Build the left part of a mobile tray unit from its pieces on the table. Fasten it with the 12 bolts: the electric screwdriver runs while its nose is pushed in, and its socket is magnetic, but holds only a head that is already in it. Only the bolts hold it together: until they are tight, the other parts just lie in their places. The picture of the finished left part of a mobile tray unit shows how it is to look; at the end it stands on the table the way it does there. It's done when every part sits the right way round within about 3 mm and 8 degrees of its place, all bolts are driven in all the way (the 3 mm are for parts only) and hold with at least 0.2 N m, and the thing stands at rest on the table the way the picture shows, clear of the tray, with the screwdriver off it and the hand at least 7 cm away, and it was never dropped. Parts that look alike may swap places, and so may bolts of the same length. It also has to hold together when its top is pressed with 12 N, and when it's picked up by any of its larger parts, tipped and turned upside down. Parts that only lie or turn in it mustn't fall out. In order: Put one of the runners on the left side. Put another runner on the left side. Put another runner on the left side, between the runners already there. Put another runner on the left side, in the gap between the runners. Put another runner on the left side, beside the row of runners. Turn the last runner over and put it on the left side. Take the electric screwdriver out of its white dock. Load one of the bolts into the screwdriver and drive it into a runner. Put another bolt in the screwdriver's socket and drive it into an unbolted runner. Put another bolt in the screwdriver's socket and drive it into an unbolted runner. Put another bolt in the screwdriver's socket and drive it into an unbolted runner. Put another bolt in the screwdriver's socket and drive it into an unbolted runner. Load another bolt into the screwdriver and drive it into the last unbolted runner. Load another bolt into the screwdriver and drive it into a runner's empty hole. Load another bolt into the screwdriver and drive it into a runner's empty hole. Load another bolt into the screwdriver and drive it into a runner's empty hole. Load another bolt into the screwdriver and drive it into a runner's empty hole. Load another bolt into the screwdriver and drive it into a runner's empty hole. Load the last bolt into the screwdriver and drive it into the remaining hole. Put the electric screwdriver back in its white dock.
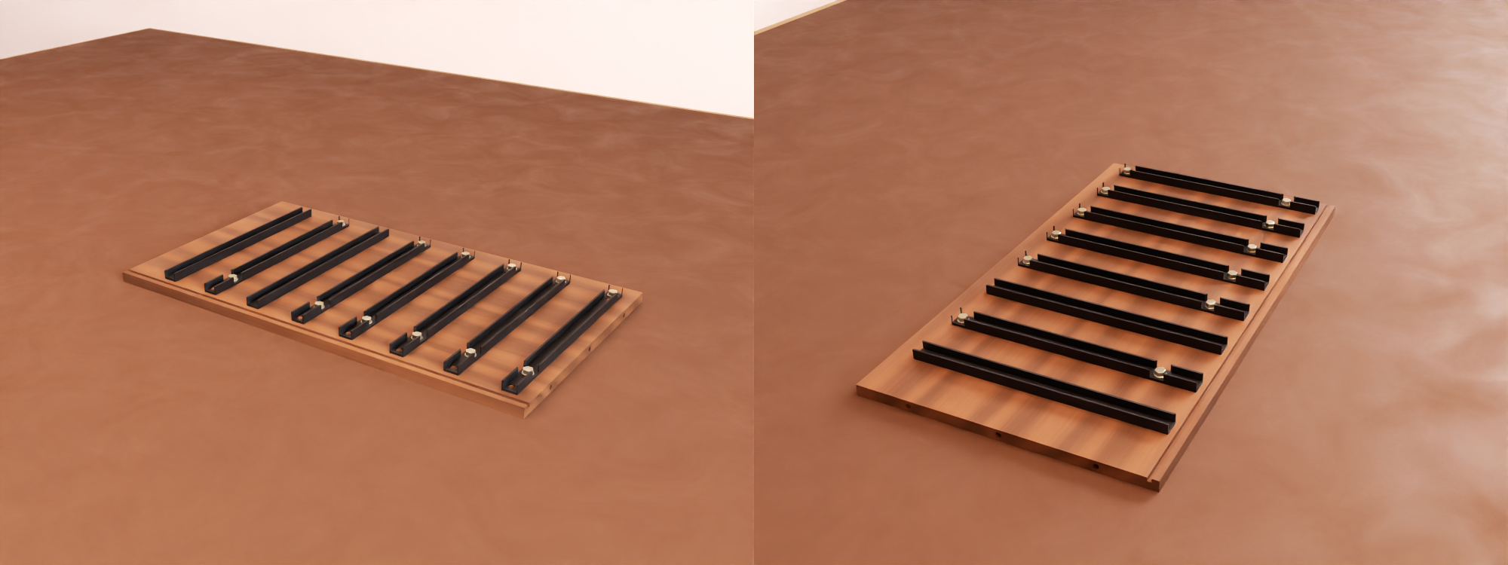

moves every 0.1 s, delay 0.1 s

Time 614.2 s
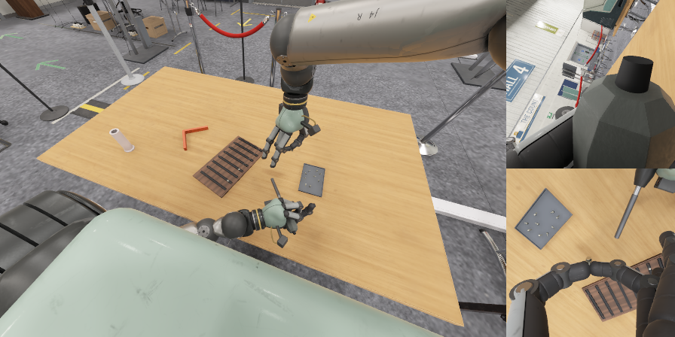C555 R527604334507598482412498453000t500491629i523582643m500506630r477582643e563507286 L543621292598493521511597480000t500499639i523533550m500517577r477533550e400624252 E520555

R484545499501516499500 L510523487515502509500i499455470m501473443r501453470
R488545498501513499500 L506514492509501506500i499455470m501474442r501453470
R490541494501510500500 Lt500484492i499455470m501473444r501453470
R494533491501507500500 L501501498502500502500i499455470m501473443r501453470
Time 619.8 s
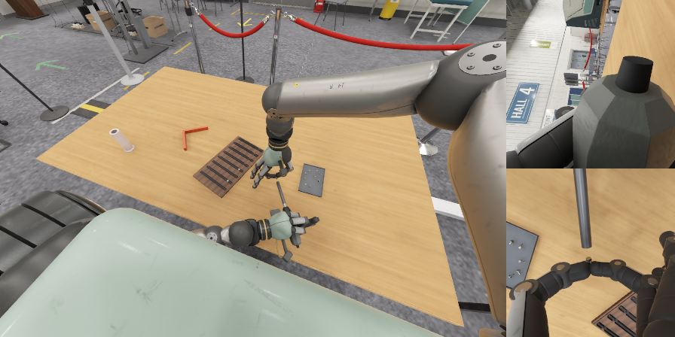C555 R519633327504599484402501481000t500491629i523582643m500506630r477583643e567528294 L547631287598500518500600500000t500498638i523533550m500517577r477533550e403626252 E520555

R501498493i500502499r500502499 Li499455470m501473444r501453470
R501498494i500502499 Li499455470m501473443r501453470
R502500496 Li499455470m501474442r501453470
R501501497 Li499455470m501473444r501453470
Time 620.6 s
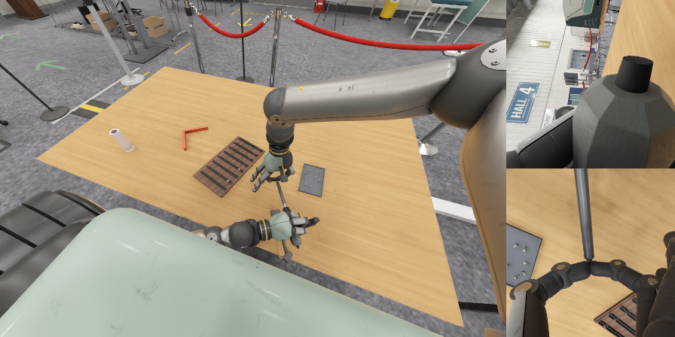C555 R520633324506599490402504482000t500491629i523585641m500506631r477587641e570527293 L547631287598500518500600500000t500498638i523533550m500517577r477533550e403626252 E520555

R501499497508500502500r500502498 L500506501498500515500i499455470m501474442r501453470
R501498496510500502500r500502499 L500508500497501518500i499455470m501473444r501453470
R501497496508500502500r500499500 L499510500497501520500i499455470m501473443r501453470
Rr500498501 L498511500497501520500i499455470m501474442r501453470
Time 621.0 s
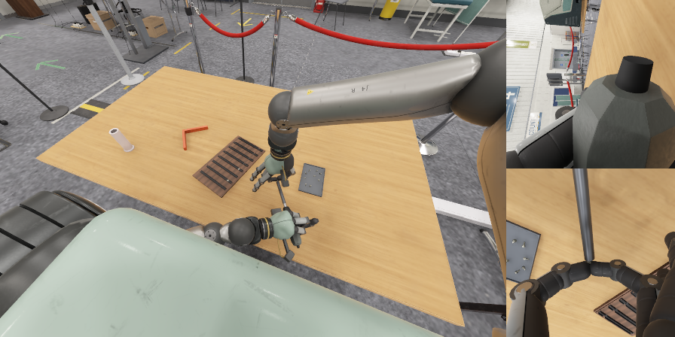C555 R520633324504600501402504482000t500491629i523586641m500506631r477588640e574525292 L547634287597519518482598496000t500498638i523533550m500517577r477533550e404626255 E520555

R500500497501500500500r500499500 L498510500497501520500i499455470m501473444r501453470
R500500498 L497510500497501520500i499455470m501473443r501453470
L496510499496501520500i499455470m501474442r501453470
R500499497 L495509498496501521500i499455470m501473444r501453470
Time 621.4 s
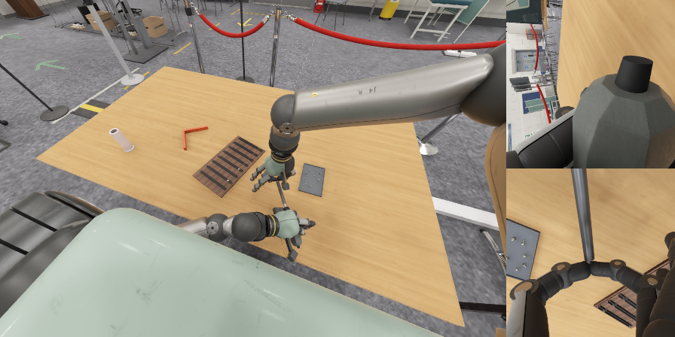C555 R520632324503600504402504482000t500491629i523586641m500506631r477587641e576525291 L546639287588545516455589492000t500498638i523533550m500517577r477533550e408628261 E520555

L495508498497502520500i499455470m501473443r501453470
L495508499497502518500i499455470m501474442r501453470e534495551
L494508499497501516500i499455470m501473444r501453470e539490556
L495507499498501514500i499455470m501473443r501453470e543489554
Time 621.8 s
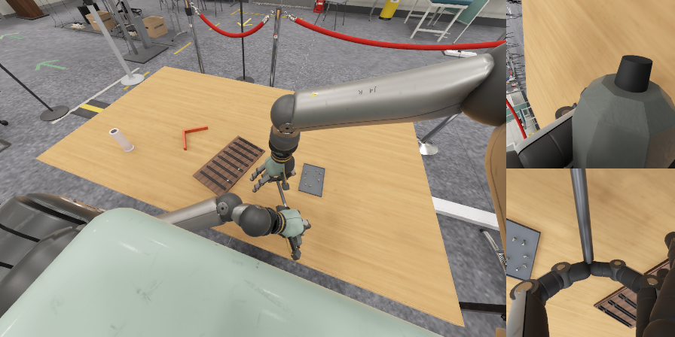C555 R520633324503600504402504482000t500491629i523586641m500506631r477587640e576525291 L543644286573567513434574488000t500498638i523533550m500517577r477533550e419628277 E520555

L495506500499501513500i499455470m501474442r501453470e545487550
L496504499499501513500i499455470m501473444r501453470e543474558
L496504500499501511500i499455470m501473443r501453470e533467557
R500500500 L496503502500500508500i499455470m501474442r501453470e520476537
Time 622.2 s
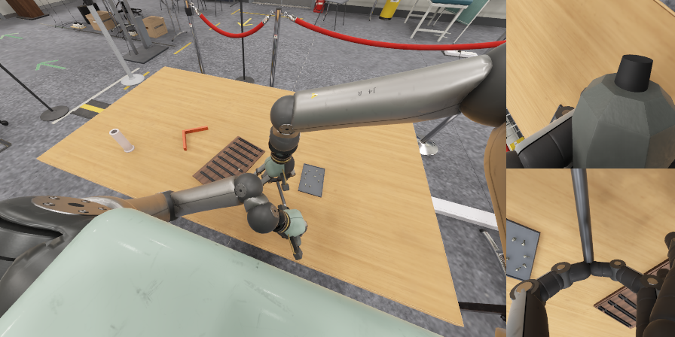C555 R520633324503600504402504482000t500491629i523586641m500506631r477587640e575525291 L541646285561578510423562486000t500498638i523533550m500517577r477533550e434622297 E520555

R499500502 Li499455470m501473444r501453470e510491515
R499500504 Li499455470m501473443r501453470e505497506
R499500507 Li499455470m501474442r501453470e503499504
R498500509 Li499455470m501473444r501453470e503500504
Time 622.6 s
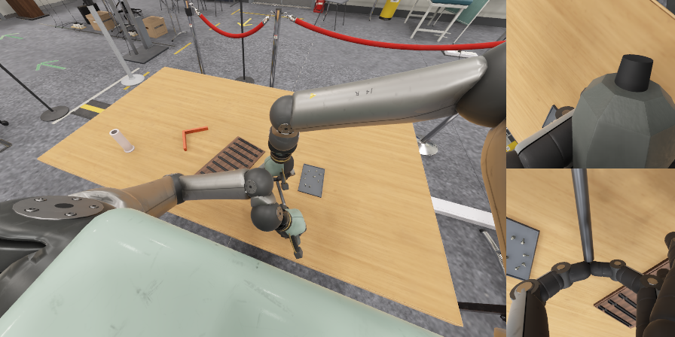C555 R520633325503600504402504482000t500492629i523586641m500506631r477587640e575525292 L540647286557582510419557486000t500498638i523533550m500517577r477533550e438616306 E520555

R499500507m500497498 Li499455470m501473443r501453470e502500503
R499500503 Li499455470m501474442r501453470e501500503
R500499500 Li499455470m501473444r501453470e500500503
Li499455470m501473443r501453470e500500503
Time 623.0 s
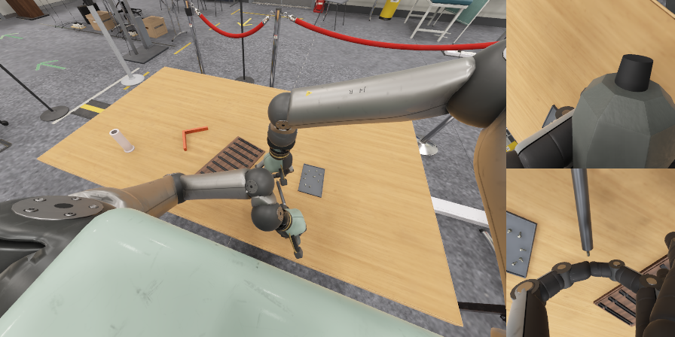C555 R519634328503600504402504482000t500492628i523586641m500505630r477587640e573526292 L540647286556582510419557486000t500498638i523533550m500517577r477533550e439616306 E520555

Li499455470m501474442r501453470e500500503
R500499499 Li499455470m501473444r501453470e500500503
Li499455470m501473443r501453470e500500503
Li499455470m501474442r501453470e500500503
Li499455470m501473444r501453470e500500503
L500499499500500500500i499455470m501473443r501453470e500500503
Li499455470m501474442r501453470
L500499499i499455470m501473444r501453470
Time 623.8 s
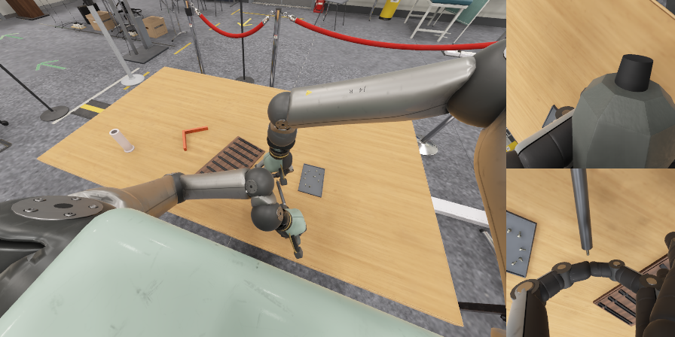C555 R519633328503600504402504482000t500492628i523586641m500505630r477587640e573526292 L540647286557582510419557486000t500498638i523533550m500517577r477533550e439616306 E520555

Li499455470m501473443r501453470
Li499455470m501474442r501453470
Li499455470m501473444r501453470
Li499455470m501473443r501453470
Li499455470m501474442r501453470
Li499455470m501473444r501453470
Li499455470m501473443r501453470
Li499455470m501474442r501453470
Li499455470m501473444r501453470
Li499455470m501473443r501453470
Li499455470m501474442r501453470
Li499455470m501473444r501453470
Li499455470m501473443r501453470
Li499455470m501474442r501453470
Li499455470m501473444r501453470
Li499455470m501473443r501453470
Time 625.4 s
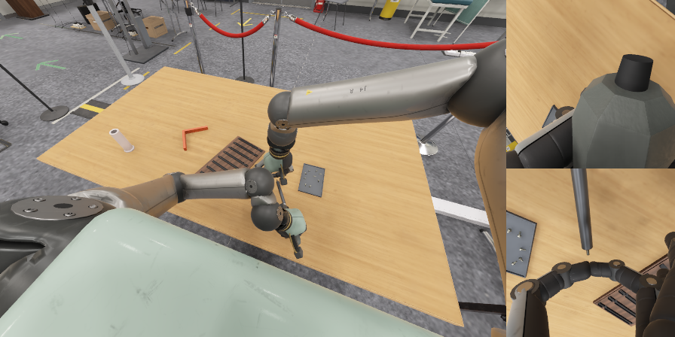C555 R519633328503600504402504482000t500492628i523586641m500505630r477587640e573526292 L540647286557582510419557486000t500498638i523533550m500517577r477533550e439616307 E520555

Li499455470m501474442r501453470
Li499455470m501473444r501453470
Li499455470m501473443r501453470
Li499455470m501474442r501453470
Li499455470m501473444r501453470
Li499455470m501473443r502453470
Li499455470m501474442r502453470
Li499455470m501473444r502453470
Li499455470m501473443r502453470
Li499455470m501474442r502453470
Li499455470m501473444r502453470
Li499455470m501473443r502453470
Li499455470m501474442r502453470
Li499455470m501473444r502453470
Li499455470m501473443r502453470
Li499455470m501474442r502453470
Li499455470m501473444r502453470
Li499455470m501473443r502453470
Li499455470m501474442r502453470
Li499455470m501473444r502453470
Li499455470m501473443r502453470
Li499455470m501474442r502453470
Li499455470m501473444r502453470
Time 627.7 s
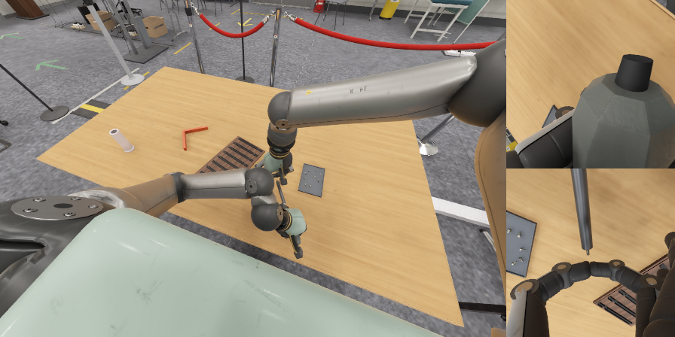C555 R519633328503600504402504482000t500492628i523586641m500505630r477587640e573526292 L540647286557582510419557486000t500498638i523533550m500517577r477533550e439616307 E520555

Li499455470m501473443r502453470
Li499455470m501474442r502453470
Li499455470m501473444r502453470
Li499455470m501473443r502453470
Li499455470m501474442r502453470
Li499455470m501473444r502453470
Li499455470m501473443r502453470
Li499455470m501474442r502453470
Li499455470m501473444r502453470
Li499455470m501473443r502453470
Li499455470m501474442r502453470
Li499455470m501473444r502453470
Li499455470m501473443r502453470
Li499455470m501474442r502453470
Li499455470m501473444r502453470
Li499455470m501473443r502453470
Li499455470m501474442r502453470
Li499455470m501473444r502453470
Li499455470m501473443r502453470
Li499455470m501474442r502453470
Li499455470m501473444r502453470
Li499455470m501473443r502453470
Li499455470m501474442r502453470
Li499455470m501473444r502453470
Li499455470m501473443r502453470
Li499455470m501474442r502453470
Li499455470m501473444r502453470
Li499455470m501473443r502453470
Li499455470m501474442r502453470
Li499455470m501473444r502453470
Li499455470m501473443r502453470
Li499455470m501474442r502453470
Li499455470m501473444r502453470
Li499455470m501473443r502453470
R500499502 Li499455470m501474442r502453470
R499499507 Li499455470m501473444r502453470
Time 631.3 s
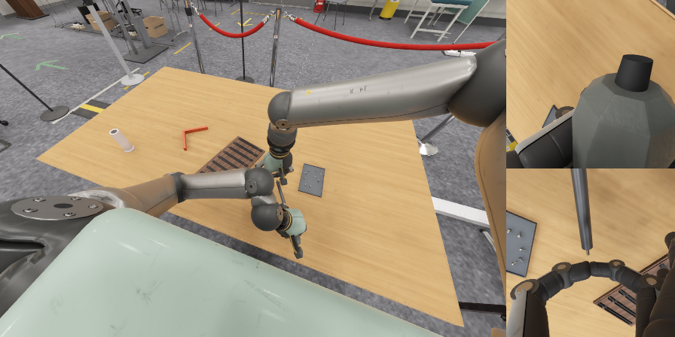C555 R519633328503600504402504482000t500492628i523586641m500505630r477587640e573526292 L540647286557582510419557486000t500498638i523533550m500517577r477533550e439616307 E520555

R502500512500503500500t500501499i500502499r500501500 Lt500485493i499455470m501473443r502453470
R507501516499507501500t500499500i500508496m500501500r500507496 Li499455470m501474442r502453470
R516502515498512502500t500496500i500511493m500505500r500512492 Li499455470m501473444r502453470
R527504511498519503500t500495501i500513490m500506501r500512491 Li499455470m501473443r502453470
